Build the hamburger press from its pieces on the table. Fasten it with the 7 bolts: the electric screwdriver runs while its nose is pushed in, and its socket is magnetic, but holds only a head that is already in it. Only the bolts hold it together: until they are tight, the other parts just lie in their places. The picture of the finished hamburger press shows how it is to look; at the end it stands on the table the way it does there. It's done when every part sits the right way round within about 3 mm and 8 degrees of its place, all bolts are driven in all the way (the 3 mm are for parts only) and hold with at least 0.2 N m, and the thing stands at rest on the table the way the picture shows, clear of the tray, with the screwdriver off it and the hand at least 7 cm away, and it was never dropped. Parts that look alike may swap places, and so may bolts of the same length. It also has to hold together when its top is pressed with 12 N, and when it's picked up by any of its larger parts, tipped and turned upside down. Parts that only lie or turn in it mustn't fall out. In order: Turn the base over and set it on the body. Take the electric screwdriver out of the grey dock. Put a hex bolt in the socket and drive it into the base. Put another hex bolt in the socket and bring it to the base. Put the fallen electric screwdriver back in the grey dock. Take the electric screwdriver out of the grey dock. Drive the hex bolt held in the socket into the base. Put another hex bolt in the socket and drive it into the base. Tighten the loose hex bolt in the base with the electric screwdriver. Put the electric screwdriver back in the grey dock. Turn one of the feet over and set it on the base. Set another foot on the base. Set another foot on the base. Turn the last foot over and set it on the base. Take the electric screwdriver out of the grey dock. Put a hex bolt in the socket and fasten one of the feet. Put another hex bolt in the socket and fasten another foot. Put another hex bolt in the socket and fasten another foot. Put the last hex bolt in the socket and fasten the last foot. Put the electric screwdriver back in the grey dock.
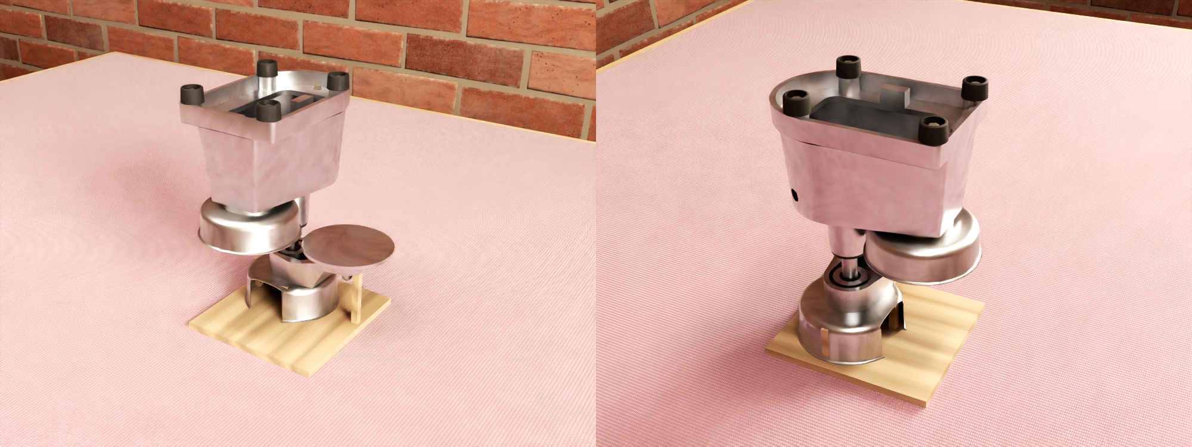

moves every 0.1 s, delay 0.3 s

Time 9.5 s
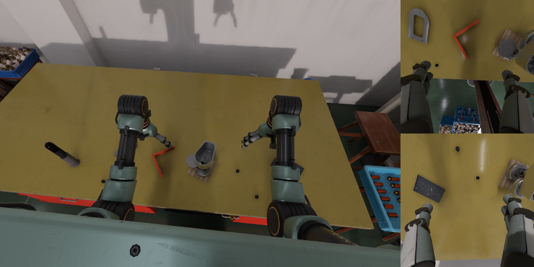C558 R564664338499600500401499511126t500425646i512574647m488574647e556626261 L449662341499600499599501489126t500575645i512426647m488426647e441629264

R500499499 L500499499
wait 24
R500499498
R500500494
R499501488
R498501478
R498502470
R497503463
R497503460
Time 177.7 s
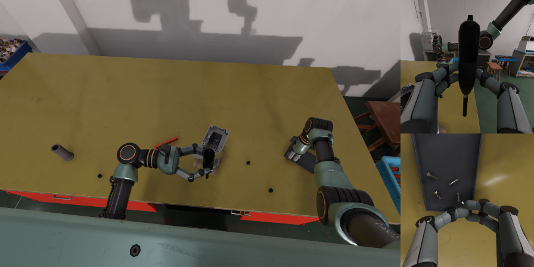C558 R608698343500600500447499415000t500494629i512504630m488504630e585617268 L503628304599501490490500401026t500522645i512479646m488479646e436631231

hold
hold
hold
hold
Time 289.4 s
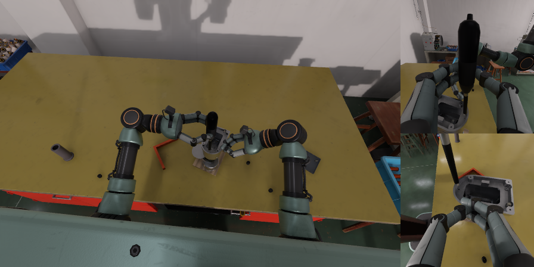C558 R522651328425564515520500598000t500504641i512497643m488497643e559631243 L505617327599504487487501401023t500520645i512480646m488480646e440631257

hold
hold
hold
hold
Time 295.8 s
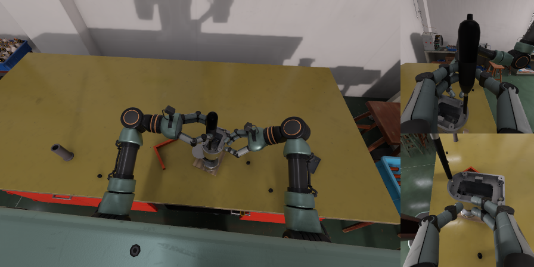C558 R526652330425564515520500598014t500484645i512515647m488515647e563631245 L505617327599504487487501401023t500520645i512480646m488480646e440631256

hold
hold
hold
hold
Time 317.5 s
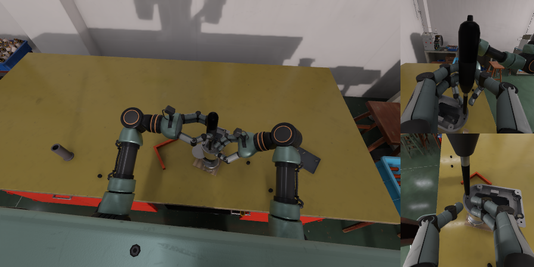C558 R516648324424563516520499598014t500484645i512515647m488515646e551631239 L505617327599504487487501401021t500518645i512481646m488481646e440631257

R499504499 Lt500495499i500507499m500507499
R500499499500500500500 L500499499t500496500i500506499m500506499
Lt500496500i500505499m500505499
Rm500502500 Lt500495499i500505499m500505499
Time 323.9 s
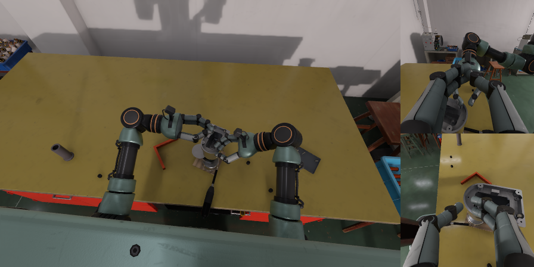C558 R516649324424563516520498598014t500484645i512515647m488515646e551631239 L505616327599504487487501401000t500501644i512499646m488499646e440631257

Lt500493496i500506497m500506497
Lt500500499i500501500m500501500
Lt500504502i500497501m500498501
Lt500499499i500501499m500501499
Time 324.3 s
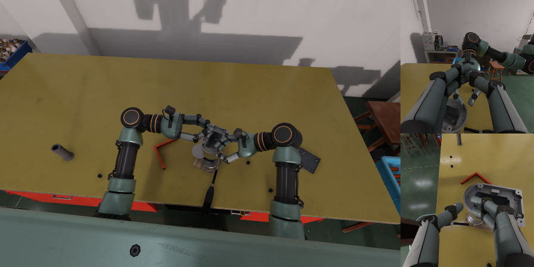C558 R516649324424563516520498598014t500484645i512515647m488515647e551631239 L505616327599504487487501401000t500499643i512500645m488500645e440631257

Lt500496498i500503498m500503498
Lt500496498i500503499
Lt500493496i500506497m500506497
Li500505498
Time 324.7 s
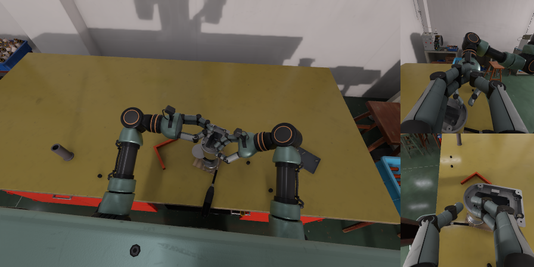C558 R516649324424563516520498598014t500484645i512515647m488515647e551631239 L505616327599504487487501401000t500500643i512500645m488500645e440631257

Lt500495498i500504499m500504499
Li500503499m500504499
Lt500498499i500502499m500502499
Lt500506503i500495502m500495502
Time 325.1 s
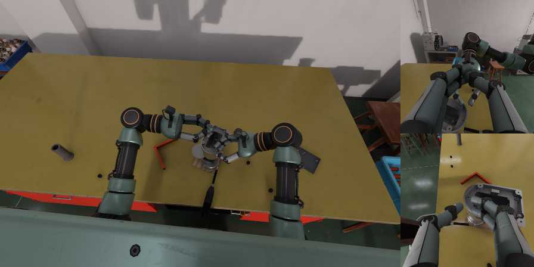C558 R516649324424563516520498598014t500484645i512515647m488515647e551631239 L505616327599504487487501401000t500499642i512501644m488501644e440631257

hold
Lt500502501i500498501m500498501
hold
hold
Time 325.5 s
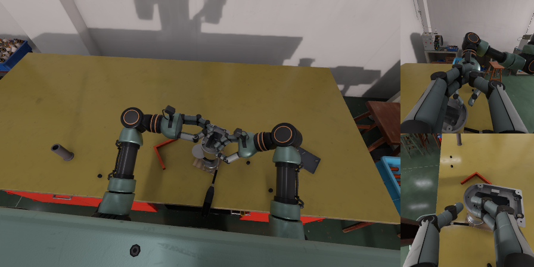C558 R516649324424563516520498598014t500484645i512515647m488515647e551631239 L505616327599504487487501401000t500500643i512500645m488500645e440631257

Lm500499500
hold
R500500499 Li500499500
R500499499 Lt500501500i500500499m500500499
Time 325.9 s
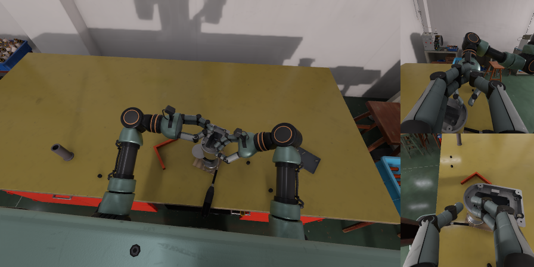C558 R516649324424563516520498598014t500484645i512515647m488515647e551631239 L505616327599504487487501401000t500500643i512499645m488499645e440631257

R500497499 Lt500499500i500501500m500501500
R500495499t500498500i500502500m500502500 Lt500496498i500503498m500503498
R502493499t500496500i500503500m500503500 Lt500494497i500505498m500505498
R506493498t500498500i500502500m500501499 Lt500501500i500501500m500501500
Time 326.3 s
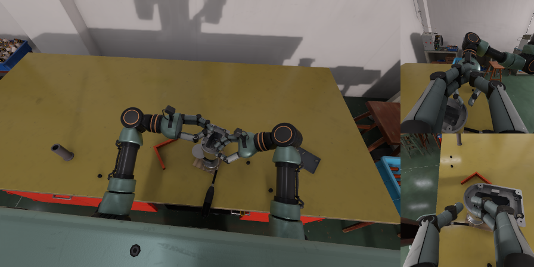C558 R516648324424563516520499598014t500484645i512515647m488515647e551631239 L505616327599504487487501401000t500500643i512500645m488500645e440631257

R511493498t500491500i500509500m500509500 Lt500499499i500502499m500502499
R516494498t500498500i500502500m500502500 Lt500501500i500501500m500501500
R520495498t500491500i500509500m500509500 Lt500498499i500501499
R521496497i500505500m500505500 Lt500497499i500502499m500502499
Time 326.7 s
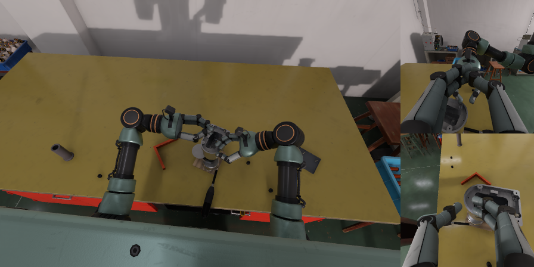C558 R518646323424563516520499598019t500481645i512517647m488517647e554631239 L505616327599504487487501401000t500499643i512500645m488500645e440631257

R521496497t500490500i500510500m500510500 Lt500497499
R518496497t500494500i500506500m500505500 Lt500498499i500501499m500501499
R514497498t500493500i500508500m500508500 Lt500501500i500499500m500499500
R510498498t500487500i500514500m500514500 Lt500499500i500501500m500501500
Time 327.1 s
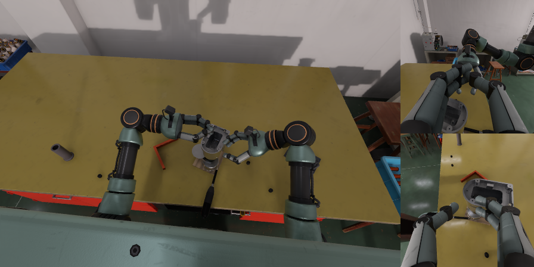C558 R526644323424563516520499598036t500473645i512525647m488525647e565631239 L505616327599504487487501401000t500499643i512501645m488501645e440631257

R505499499 Lt500496497i500504498m500504498
Lt500494497i500505498m500505498
Lt500499500i500501500m500501500
Lt500497499i500502499m500502499
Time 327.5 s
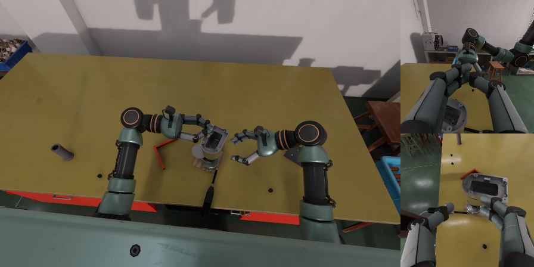C558 R531644322424563516520499598058t500462646i512536647m488537647e572630238 L505616327599504487487501401000t500499643i512500645m488500645e440631257

Lt500500501i500500499m500500499
Lt500504502i500497501m500497501
Lt500503501i500498501m500498501
Lt500501500i500500501m500501500
Li500501500m500501500
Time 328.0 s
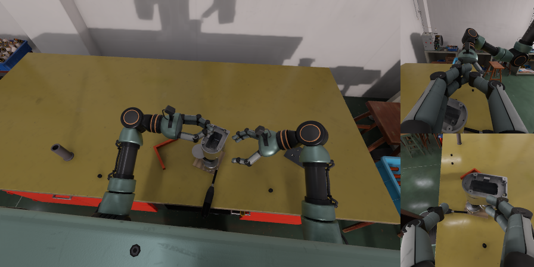C558 R531644322424563516520499598069t500456645i512542647m488543647e572631238 L505616327599504487487501401000t500500643i512499645m488499645e440631257

Lt500499499i500501499m500501499
Lt500501501i500499500m500499500
Lt500500501i500500499m500500499
Lt500496498i500504498m500504498
Lt500499499i500502499m500502499
Lt500501500i500501500m500501500
Lt500498499i500502499m500502499
Lt500496498i500504499m500504499
Li500503499m500503499
Lt500498499i500502499m500502499
Lt500503502i500498501m500498501
Lt500503501
Lt500502501
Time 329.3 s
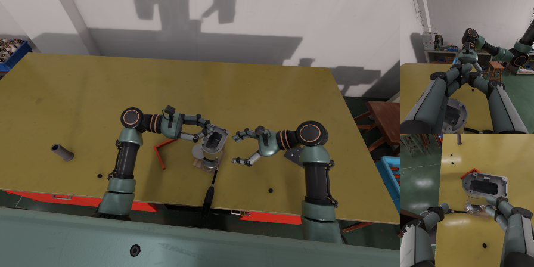C558 R531644322424563516520499598069t500456645i512542647m488543647e572631238 L505616327599504487487501401000t500500643i512500645m488500645e440631257

Lt500504502i500498501m500498501
Lt500501500i500499500m500499500
Lt500502501
hold
Lt500497499i500503499m500503499
hold
Lt500499499i500501499m500501499
Lt500505502i500497501m500497501
hold
Lt500496498i500503498m500504498
Lt500494497i500505498
Li500504498
Lt500497498i500503499m500503499
Lt500498499i500502499m500502499
hold
Lt500497499
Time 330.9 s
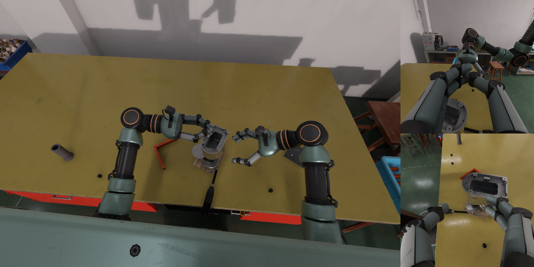C558 R531644322424563516520499598069t500456645i512542647m488543647e572631238 L505616327599504487487501401000t500499643i512501645m488500645e440631257

hold
Lt500498499
Lt500501500i500500501m500501500
Lm500500501
Lt500499500i500501500m500501500
L499500499t500499500i500500499m500500499
L494502500t500502501i500498500m500498500
L488506501t500506502i500495501m500495501
L480511502500500501500t500515503i500487502m500487502
L475517504501501502500t500509502i500493501m500493501
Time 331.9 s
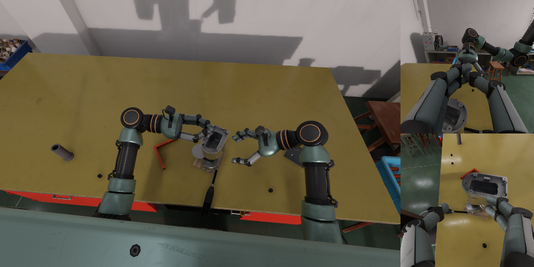C558 R531644322424563516520499598069t500456645i512542647m488543647e572631238 L504617327599504487487501401000t500500643i512500645m488500645e439631257

L478522508501503506500t500515502i500487501m500487501
R500499499 L485526513502504510500
L493529517503505513500
L498530518503506515500
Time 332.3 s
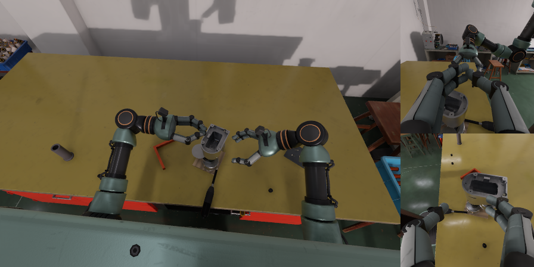C558 R531644322424563516520499598069t500456645i512542647m488543647e572631238 L497622328599506486486502401000t500509645i512492646m488492646e431630259

L500529519503506516500
L500528518503505516500
L501526513503504513500
L503522507502503509500
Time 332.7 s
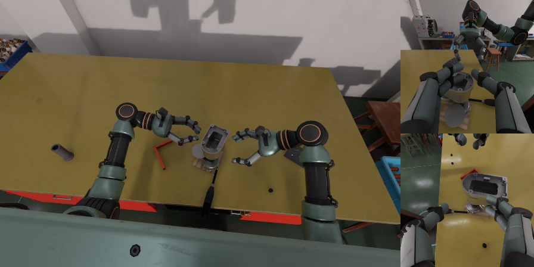C558 R531644322424563516520499598069t500456645i512542647m488543647e572630238 L494635335595525479478502402014t500516645i512485646m488485646e433627270

L505517500501502505500
L506513497
L506508495
L505504496
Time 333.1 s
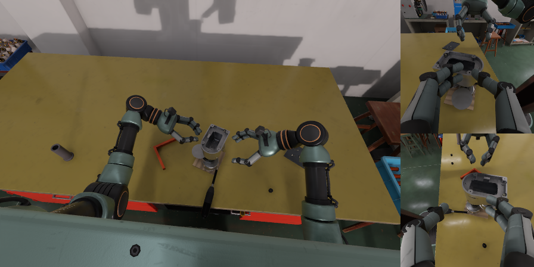C558 R531644322424563516520499598069t500456645i512542647m488543647e572630238 L495646340588540475472501404015t500516645i512485646m488485646e438625276

L502501497
L501500498
hold
hold
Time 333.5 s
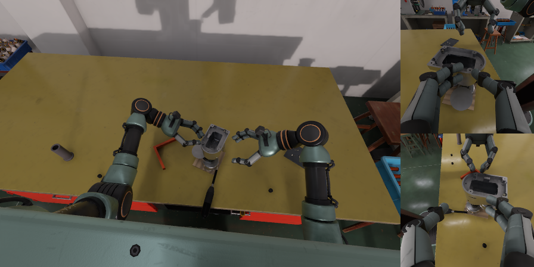C558 R531644322424563516520499598069t500456645i512542647m488543647e572630238 L498649339588541475472501404015t500516645i512485646m488485646e439626275

hold
hold
hold
hold
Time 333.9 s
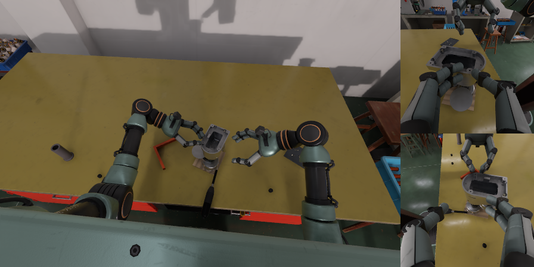C558 R531644322424563516520499598069t500456645i512542647m488543647e572630238 L498649339588541475472501404015t500516645i512485646m488485646e440626274

hold
hold
hold
hold
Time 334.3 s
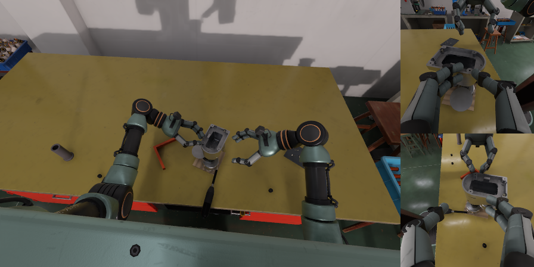C558 R531644322424563516520499598069t500456645i512542647m488543647e572630238 L498649339588541475472501404015t500516645i512485646m488485646e440626274

hold
hold
hold
hold
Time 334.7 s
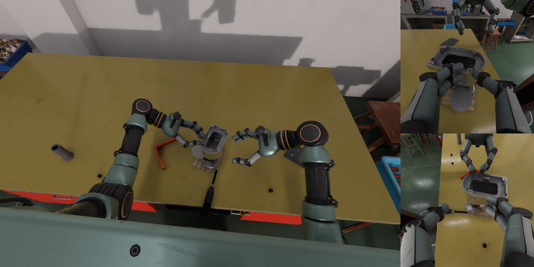C558 R531644322424563516520499598069t500456645i512542647m488543647e572630238 L498649339588541475472501404015t500516645i512485646m488485646e440626274

hold
hold
hold
hold
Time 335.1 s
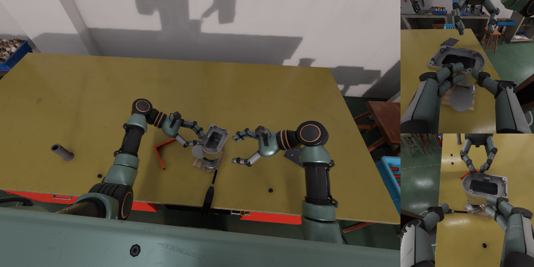C558 R531644322424563516520499598069t500456645i512542647m488543647e572630238 L498649339588541475472501404015t500516645i512485646m488485646e440626274

hold
L500499498
L501499498500499501500
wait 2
L500499499501500500500
hold
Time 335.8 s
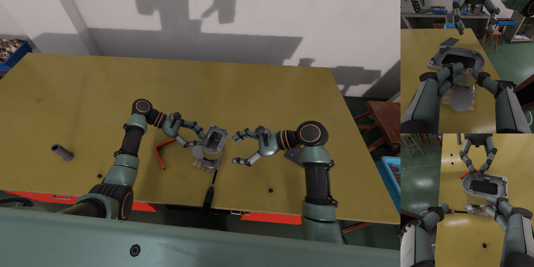C558 R531644322424563516520499598069t500456645i512542647m488543647e572630238 L498649339588542476473500404015t500517645i512485646m488485646e440626274

hold
hold
hold
hold
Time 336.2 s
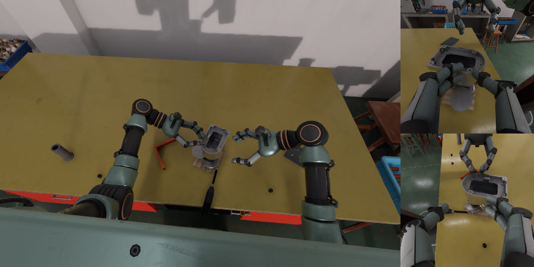C558 R531644322424563516520499598069t500456645i512542647m488543647e572630238 L498649339588542476473501404015t500517645i512485646m488485646e440626274

hold
hold
hold
hold
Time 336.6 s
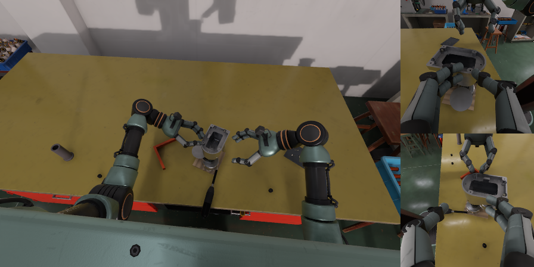C558 R531644322424563516520499598069t500456645i512542647m488543647e572630238 L498649339588542476473501404015t500517645i512485646m488485646e440626274

hold
hold
hold
hold
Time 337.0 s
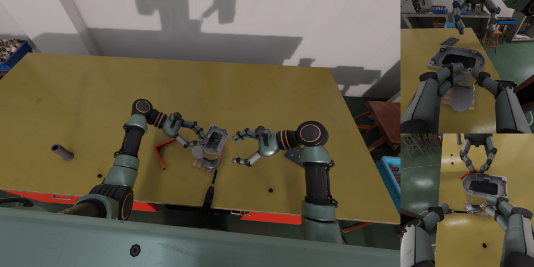C558 R531644322424563516520499598069t500456645i512542647m488543647e572630238 L498649339588542476473501404015t500517645i512485646m488485646e440626274

hold
hold
hold
hold
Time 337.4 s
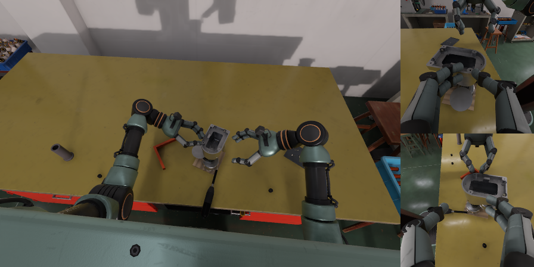C558 R531644322424563516520499598069t500456645i512543647m488543647e572630238 L498649339588542476473501404015t500517645i512485646m488485646e440626274

L500499498
L501499498500500501500
hold
hold
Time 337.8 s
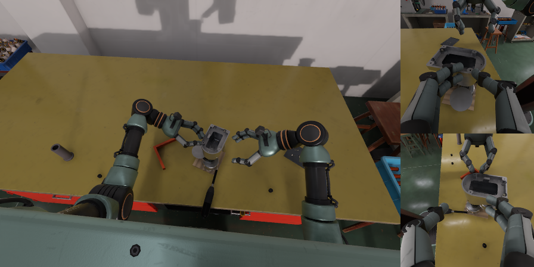C558 R531644322424563516520499598069t500456645i512542647m488543647e572630238 L498649339588542476473501404015t500517645i512485646m488485646e440626273

hold
Lt500499500
hold
hold
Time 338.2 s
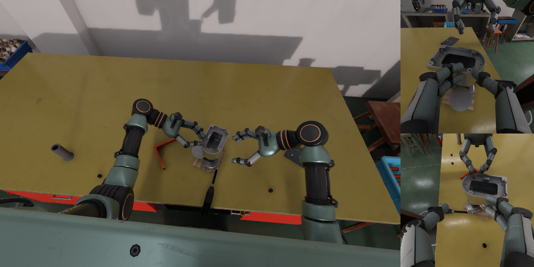C558 R531644322424563516520499598069t500456645i512542647m488543647e572630238 L498649339587543476473501404015t500517645i512485646m488485646e440626273

hold
hold
hold
hold
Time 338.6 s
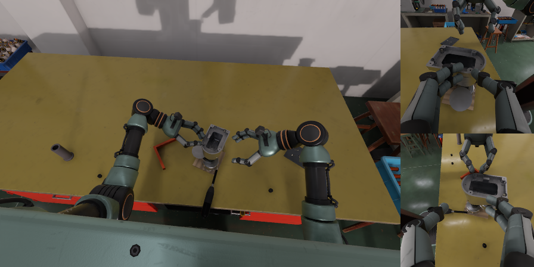C558 R531644322424563516520499598069t500456645i512542647m488543647e572630238 L498649339587543476473501404014t500516645i512485646m488485646e440626273

hold
hold
hold
hold
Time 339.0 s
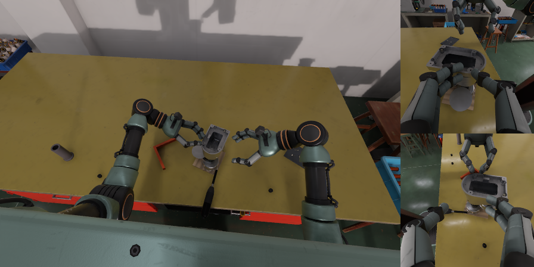C558 R531644322424563516520499598069t500456645i512542647m488543647e572630238 L498649339587543476473501404014t500516645i512485646m488485646e440626273

hold
hold
hold
hold
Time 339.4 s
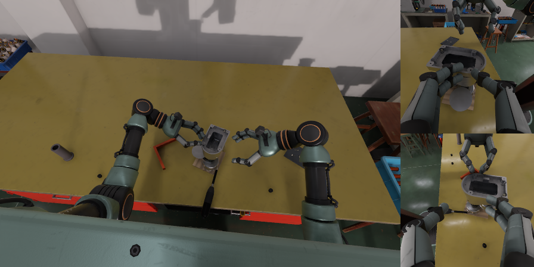C558 R531644322424563516520499598069t500456645i512542647m488543647e572630238 L498649339587543476473501404014t500516645i512485646m488485646e440626273

hold
hold
hold
hold
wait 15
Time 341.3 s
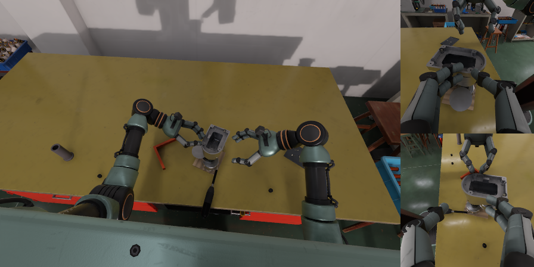C558 R531644322424563516520499598069t500456645i512542647m488543647e572630238 L498649339587543476473501404014t500516645i512485646m488485646e440626273

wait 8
Rt500501500i500499500m500499500
R499500500t500503500i500498500
R498501501t500509499i500493499m500493499
R497503504t500516498i500488499m500488499 L499499499
R495506507t500524495i500481497m500481497
R494508509t500520496i500483498m500483498
R493508510500500499500t500520494i500481496m500481496
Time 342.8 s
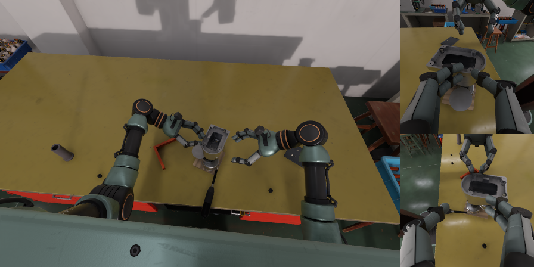C558 R531644323424563516520499598061t500461645i512539646m488539646e571631239 L498649339587543476473501404014t500516645i512485646m488485646e440626273

R493508509t500512498i500487498m500487498
R492507506t500513497i500486497m500486497
R493506503t500511497i500489497m500488497
R494505502t500510497i500490498m500489498
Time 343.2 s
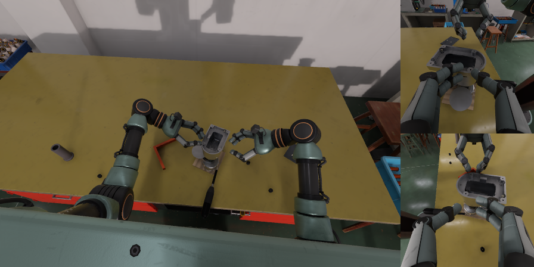C558 R528648327424564516519499598015t500486640i512518643m488519643e566631242 L498649339587543476473501404014t500516645i512485646m488485646e440626273

R495503501t500508498i500492498m500492498
R497501500t500504500i500495500m500495500
R498500500t500502501i500497500m500497500
R498499500t500486507i500509505m500509505
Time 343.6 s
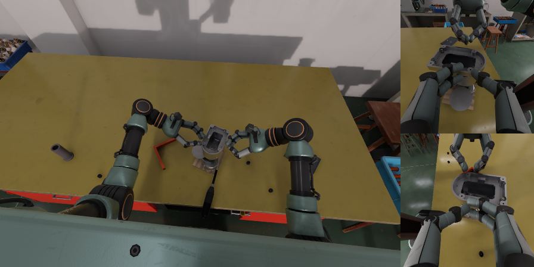C558 R526651329425564516519499598000t500498637i512506641m488506641e563631243 L498649339587543476473501404014t500516645i512485646m488485646e440626273

hold
hold
hold
Rt500498501
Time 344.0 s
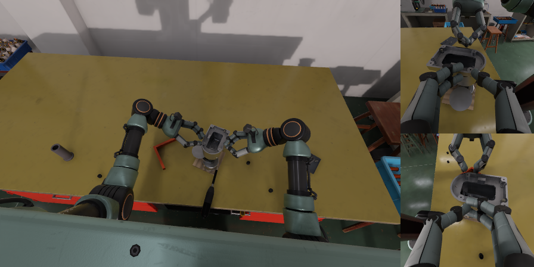C558 R525651329425564516519499598000t500493642i512509644m488509644e562631244 L498649338587543476473501404014t500516645i512485646m488485646e440626273

hold
Ri500501500
hold
hold
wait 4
